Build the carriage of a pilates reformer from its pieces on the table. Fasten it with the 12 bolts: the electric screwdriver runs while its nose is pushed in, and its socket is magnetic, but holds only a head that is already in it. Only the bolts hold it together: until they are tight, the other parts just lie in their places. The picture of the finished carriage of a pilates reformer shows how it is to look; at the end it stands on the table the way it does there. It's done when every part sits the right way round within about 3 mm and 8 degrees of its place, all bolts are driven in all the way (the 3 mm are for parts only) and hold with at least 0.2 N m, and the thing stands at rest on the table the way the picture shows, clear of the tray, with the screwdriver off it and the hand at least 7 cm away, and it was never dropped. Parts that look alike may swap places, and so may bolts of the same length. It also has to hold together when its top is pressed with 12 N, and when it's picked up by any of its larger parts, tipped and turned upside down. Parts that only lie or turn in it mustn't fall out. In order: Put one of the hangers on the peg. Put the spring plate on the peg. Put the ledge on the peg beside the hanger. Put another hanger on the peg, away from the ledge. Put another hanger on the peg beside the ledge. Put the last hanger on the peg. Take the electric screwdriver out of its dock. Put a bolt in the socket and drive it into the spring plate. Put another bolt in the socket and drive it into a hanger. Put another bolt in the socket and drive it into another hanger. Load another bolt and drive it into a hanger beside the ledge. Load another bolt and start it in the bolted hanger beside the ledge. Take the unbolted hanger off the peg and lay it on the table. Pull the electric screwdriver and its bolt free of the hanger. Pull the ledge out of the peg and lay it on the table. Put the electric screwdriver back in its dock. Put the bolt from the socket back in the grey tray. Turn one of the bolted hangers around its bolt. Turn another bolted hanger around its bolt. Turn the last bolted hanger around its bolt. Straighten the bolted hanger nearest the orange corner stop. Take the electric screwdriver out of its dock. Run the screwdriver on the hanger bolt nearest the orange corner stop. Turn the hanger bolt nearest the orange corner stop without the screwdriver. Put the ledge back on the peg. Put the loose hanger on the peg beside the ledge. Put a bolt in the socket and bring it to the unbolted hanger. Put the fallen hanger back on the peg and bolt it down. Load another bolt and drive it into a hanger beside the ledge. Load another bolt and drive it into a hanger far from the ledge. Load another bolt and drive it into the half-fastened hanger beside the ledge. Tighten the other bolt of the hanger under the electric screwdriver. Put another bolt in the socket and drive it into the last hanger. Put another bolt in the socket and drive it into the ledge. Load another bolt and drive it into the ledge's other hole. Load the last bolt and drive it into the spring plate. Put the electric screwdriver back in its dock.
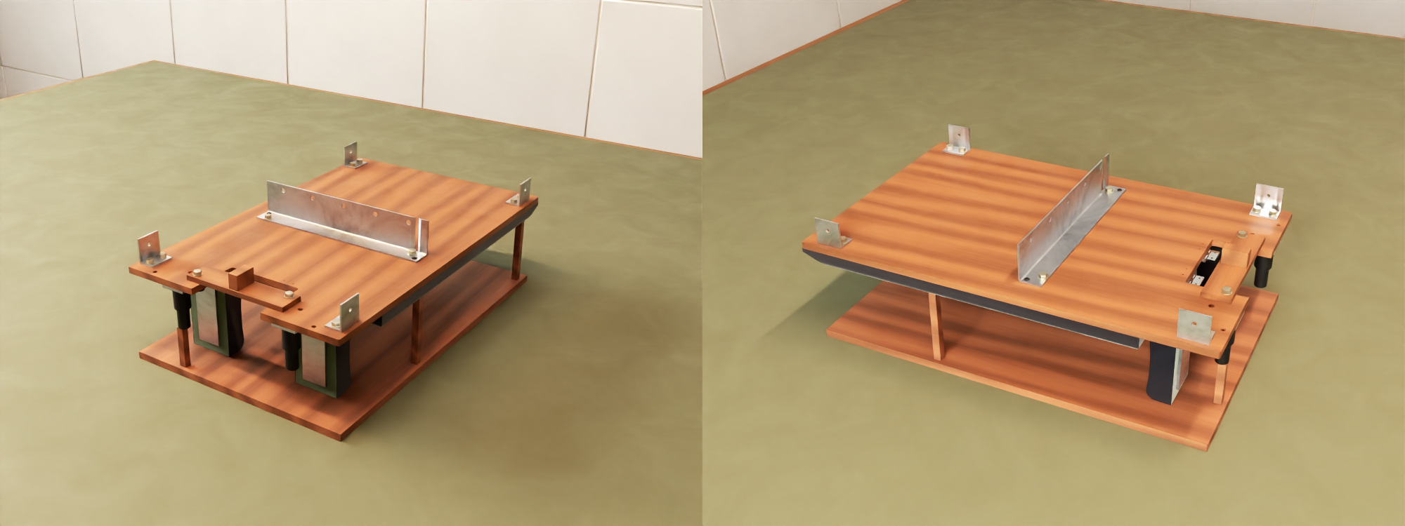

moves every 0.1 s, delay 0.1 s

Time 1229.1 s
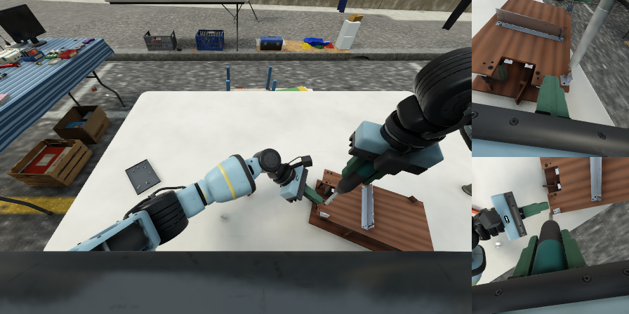C551 R568581304499600503591502459032e636542269 L568626310580547463458500409000e459596288

hold
hold
hold
hold
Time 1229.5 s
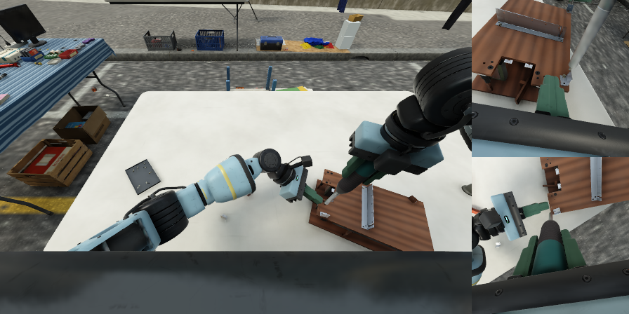C551 R568581304499600503591502459032e636542269 L568626310580547463458500409000e459596288

hold
hold
hold
hold
